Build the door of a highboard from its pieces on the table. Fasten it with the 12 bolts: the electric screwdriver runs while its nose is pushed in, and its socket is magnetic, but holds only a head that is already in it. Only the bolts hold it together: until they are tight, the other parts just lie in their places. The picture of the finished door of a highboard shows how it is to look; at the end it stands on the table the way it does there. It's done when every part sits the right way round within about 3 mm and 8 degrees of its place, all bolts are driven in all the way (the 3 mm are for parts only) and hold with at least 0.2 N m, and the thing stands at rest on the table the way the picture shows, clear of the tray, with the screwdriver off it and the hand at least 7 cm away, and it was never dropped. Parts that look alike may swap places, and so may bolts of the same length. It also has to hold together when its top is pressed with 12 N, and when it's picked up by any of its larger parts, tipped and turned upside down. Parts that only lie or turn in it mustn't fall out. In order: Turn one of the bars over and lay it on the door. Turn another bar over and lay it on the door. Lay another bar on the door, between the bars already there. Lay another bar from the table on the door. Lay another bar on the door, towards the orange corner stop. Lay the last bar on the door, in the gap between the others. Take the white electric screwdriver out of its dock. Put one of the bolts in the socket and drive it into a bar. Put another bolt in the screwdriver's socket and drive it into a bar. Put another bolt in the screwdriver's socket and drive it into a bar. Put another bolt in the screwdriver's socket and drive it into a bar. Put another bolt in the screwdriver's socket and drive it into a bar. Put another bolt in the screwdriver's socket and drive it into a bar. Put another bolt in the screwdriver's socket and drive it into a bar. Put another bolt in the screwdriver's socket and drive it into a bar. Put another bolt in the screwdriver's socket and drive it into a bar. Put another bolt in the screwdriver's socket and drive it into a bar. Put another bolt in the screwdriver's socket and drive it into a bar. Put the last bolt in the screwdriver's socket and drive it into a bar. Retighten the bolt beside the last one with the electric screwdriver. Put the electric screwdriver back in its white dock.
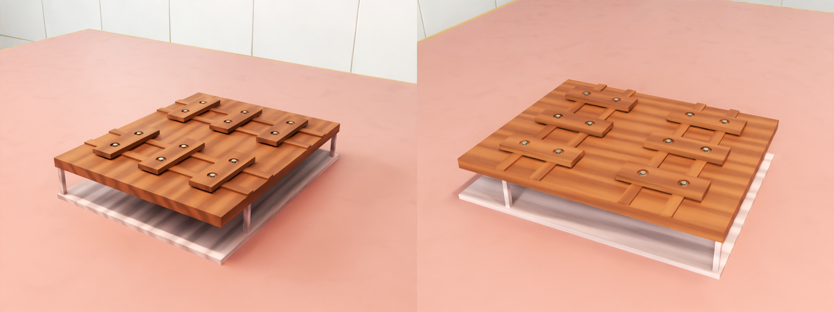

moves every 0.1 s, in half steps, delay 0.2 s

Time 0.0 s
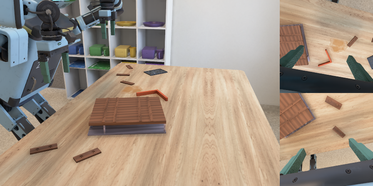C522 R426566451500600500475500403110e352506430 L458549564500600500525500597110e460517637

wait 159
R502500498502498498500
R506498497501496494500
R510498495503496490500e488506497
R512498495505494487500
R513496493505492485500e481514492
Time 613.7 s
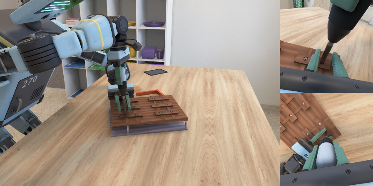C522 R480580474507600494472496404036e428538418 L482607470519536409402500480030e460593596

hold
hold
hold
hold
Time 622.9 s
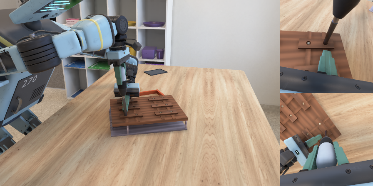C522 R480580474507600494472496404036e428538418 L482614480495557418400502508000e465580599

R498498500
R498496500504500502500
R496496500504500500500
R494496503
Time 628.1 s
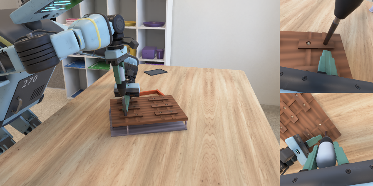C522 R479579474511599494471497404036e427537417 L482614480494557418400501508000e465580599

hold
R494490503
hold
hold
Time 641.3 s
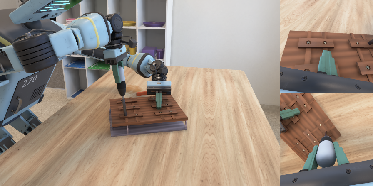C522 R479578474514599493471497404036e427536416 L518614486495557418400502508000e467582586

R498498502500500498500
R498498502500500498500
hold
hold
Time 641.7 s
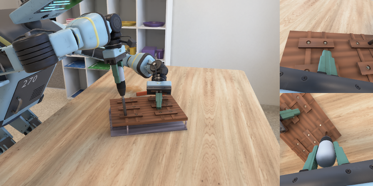C522 R479578474515599492471497404036e427536416 L518614486495557418400502508000e467582586

hold
hold
hold
hold
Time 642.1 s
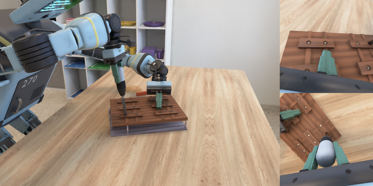C522 R479578474516598492471497404036e426536416 L518614486495557418400502508000e467582586

hold
R498496502
R498496502502498502500
R496496502502498500500
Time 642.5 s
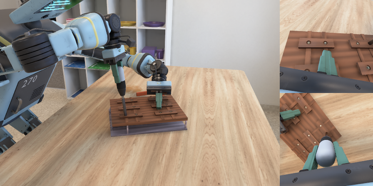C522 R479578474517598492471497404036e426536416 L518614486495557418400502508000e467582586

hold
R496494502
R496494502502500500500
R496494502
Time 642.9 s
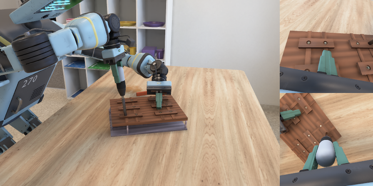C522 R479578474518598492471497404036e426536415 L519614486495557418400502508000e467582586

hold
hold
hold
R496494504
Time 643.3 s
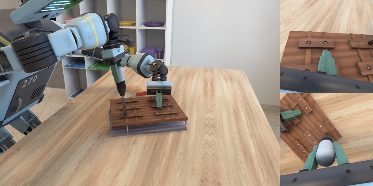C522 R478578474519598492471497404036e426536415 L519614486495557418400502508000e467582586

hold
hold
R496494504502500502500
R496496504502500502500
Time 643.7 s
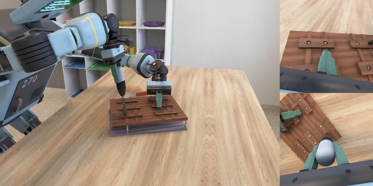C522 R478578474519598491471497404036e426536415 L519614486495557418400502508000e467582586

R496494504
R496492504502498500500
R496494504
R496492504
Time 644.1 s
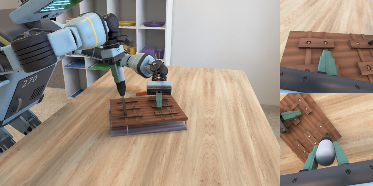C522 R478578474520598491471497404036e426536415 L519614486495557418400502508000e467582586

R496492504500500500500
hold
R496494504
hold
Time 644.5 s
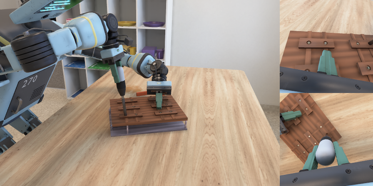C522 R478578474521597490471497404036e426535415 L519614486495557418400502508000e467582586

hold
hold
R496492504502498504500
R496492504505498506500
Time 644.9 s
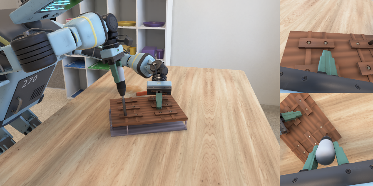C522 R478578474522597490471497404036e426535415 L519614486495557418400502508000e467582586

R496492504507500505500
R496490504507500505500
R496490504509498507500
R496490504509498509500
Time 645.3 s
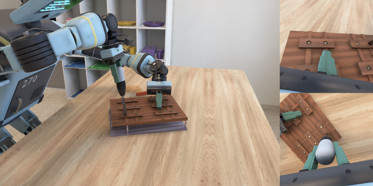C522 R478578474521597491471497404035e426536415 L519614486495557418400502508000e467582586

R497490506511498509500
R497488506
R497488506511500507500
hold
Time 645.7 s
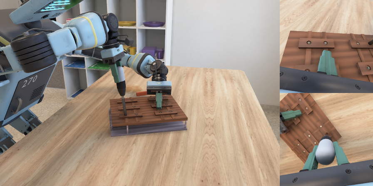C522 R478578474519598492472497404036e426536415 L519614486495557418400502508000e467582586

hold
hold
hold
hold
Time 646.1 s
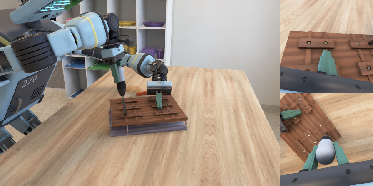C522 R478577474518598492471498404036e426536415 L519614486495557418400502508000e467582586

hold
R499490506506498501500
R497490506
R497490506506500499500
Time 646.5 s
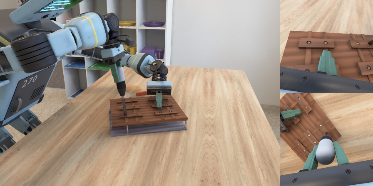C522 R478577474518598492472498404036e426536415 L519614486495557418400502508000e467582586

R497490506504500500500
R497490506504500500500
R497490506504500500500
hold
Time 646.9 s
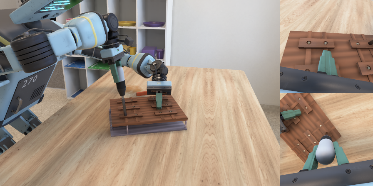C522 R478577474519598492471497404036e426536415 L519614486495557418400502508000e467582586

R496490504504498500500
hold
hold
R497490506
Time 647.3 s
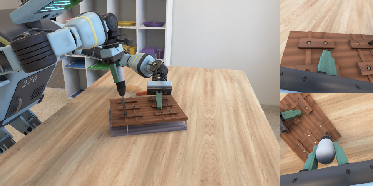C522 R478577474520598491471497404036e426536415 L519614486495557418400502508000e467582586

hold
hold
hold
R496492504
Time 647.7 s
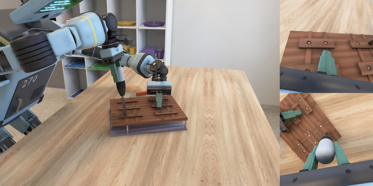C522 R478577474521597491471497404036e426536415 L519614486495557418400502508000e467582586

R497490506
hold
hold
R496492504
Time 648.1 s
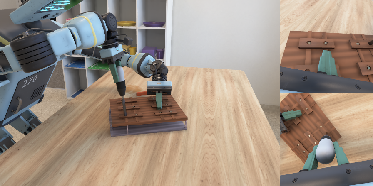C522 R478577474521597491471497404036e426535415 L519614486495557418400502508000e467582586

R496490504
hold
hold
hold
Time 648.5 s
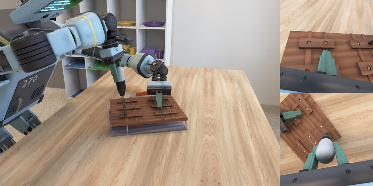C522 R478577474521597491471497404036e426535415 L519614486495557418400502508000e467582586

hold
R496494504
R497492506
hold
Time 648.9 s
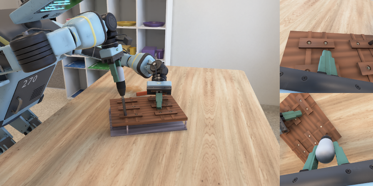C522 R478577474522597491472498404036e426535415 L519614486495557418400502508000e467582586

hold
hold
hold
hold
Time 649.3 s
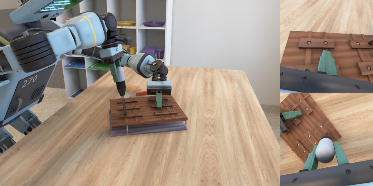C522 R478577474522597491471497404036e426535415 L519614486495557418400502508000e467582586

hold
hold
hold
hold
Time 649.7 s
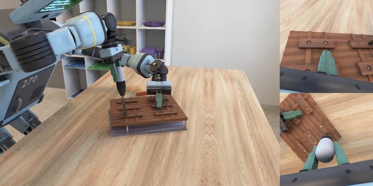C522 R477577474522597491472497404036e426535415 L519614486495557418400502508000e467582586

hold
hold
hold
hold
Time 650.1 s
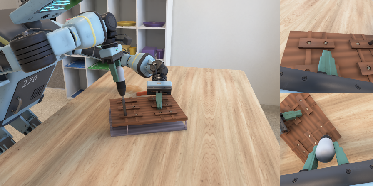C522 R478577474522597491472497404036e426535415 L519614486495557418400502508000e467582586

hold
hold
hold
hold
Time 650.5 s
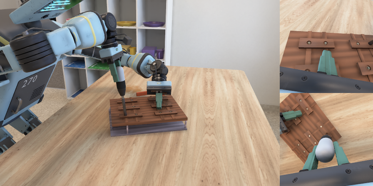C522 R477577474522597491472497404036e426535415 L519614486495557418400502508000e467582586

hold
hold
hold
hold
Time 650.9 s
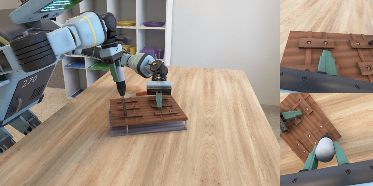C522 R477577474522597491472497404036e426535415 L519614486495557418400502508000e467582586

hold
hold
hold
hold
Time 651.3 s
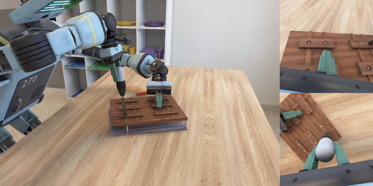C522 R477577474522597491471497404036e426535415 L519614486495557418400502508000e467582586

hold
hold
hold
hold
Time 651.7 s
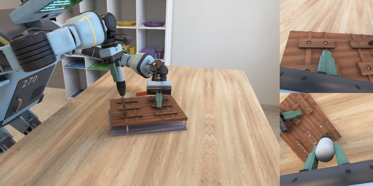C522 R477577474522597491472497404036e426535415 L519614486495557418400502508000e467582586

hold
hold
hold
hold
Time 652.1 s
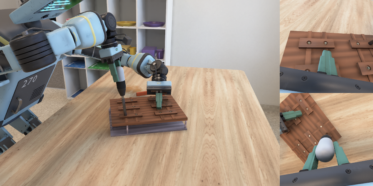C522 R477577474522597491472497404036e426535415 L519614486495557418400502508000e467582586

hold
hold
hold
hold
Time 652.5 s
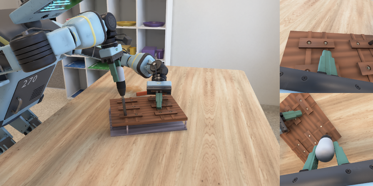C522 R477577474522597491472497404036e426535415 L519614486495557418400502508000e467582586

hold
R500494504
R502496504507500505500
R502498502507500507500
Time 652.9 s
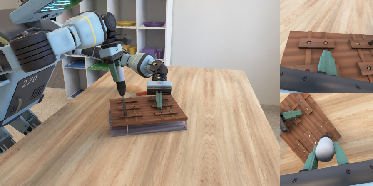C522 R477577475522597491471497404036e426535415 L519614486495557418400502508000e467582586

R504500502
R504500502507498507500
R506502501507500509500
hold
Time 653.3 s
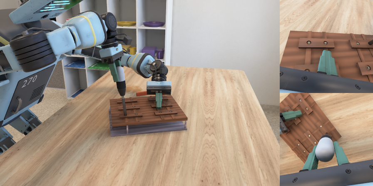C522 R477577474521597491471497404036e426535415 L518614486495557418400502507000e467582586

hold
hold
hold
hold
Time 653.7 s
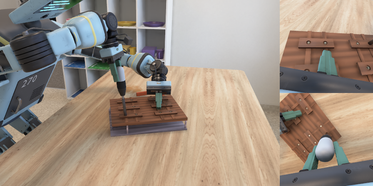C522 R478577474520598491471497404036e426535415 L518614486495557418400502508000e467582586

hold
hold
hold
hold
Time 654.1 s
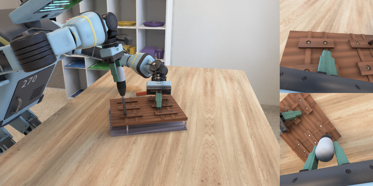C522 R478577474520598491471497404036e426536415 L518614486495557418400502508000e467582586

hold
hold
hold
hold
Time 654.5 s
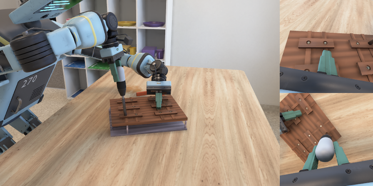C522 R478577474520598491471497404036e426536415 L518614486495557418400502508000e467582586

hold
hold
hold
hold
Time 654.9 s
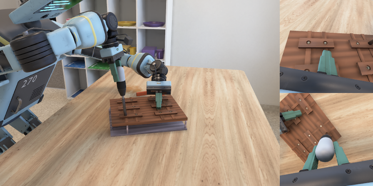C522 R478577474520598491471497404036e426536415 L518614486495557418400502508000e467582586

hold
hold
hold
hold
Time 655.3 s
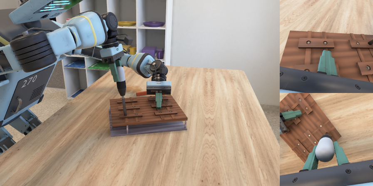C522 R478577474520598491471497404036e426536415 L518614486495557418400502508000e467582586

hold
hold
hold
hold
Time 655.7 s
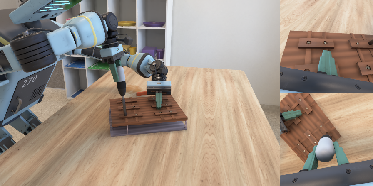C522 R478577474520598491471497404036e426536415 L518614486495557418400502508000e467582586

hold
hold
hold
hold
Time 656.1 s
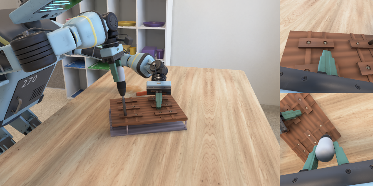C522 R478577474519598491471497404036e426536415 L518614486495557418400502508000e467582586

hold
hold
hold
hold
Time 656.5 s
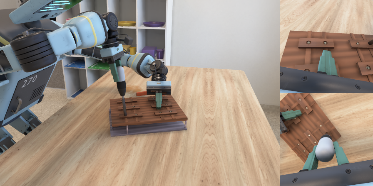C522 R478577474519598491471497404036e426536415 L518614486495557418400502508000e467582586

hold
hold
hold
hold
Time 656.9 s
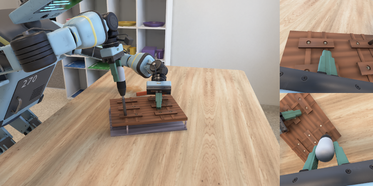C522 R478577474519598491471497404036e426536415 L518614486495557418400502508000e467582586

hold
hold
hold
hold
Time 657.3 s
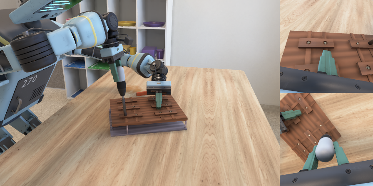C522 R478577474519598491471497404036e426536415 L518614486495557418400502508000e467582586

hold
hold
hold
hold
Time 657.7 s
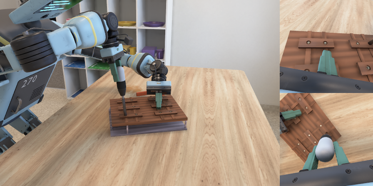C522 R478577474519598491471497404036e426536415 L518614486495557418400502508000e467582586

hold
hold
hold
hold
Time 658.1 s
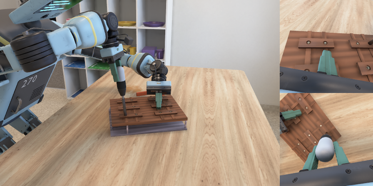C522 R478577474519598491471497404036e426536415 L518614486495557418400502508000e467582586

hold
hold
hold
hold
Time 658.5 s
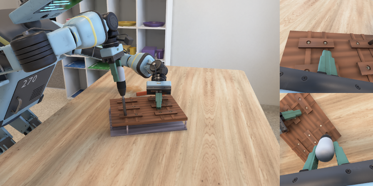C522 R478577474519598491471497404036e426536415 L518614486495557418400502508000e467582586

hold
hold
hold
hold
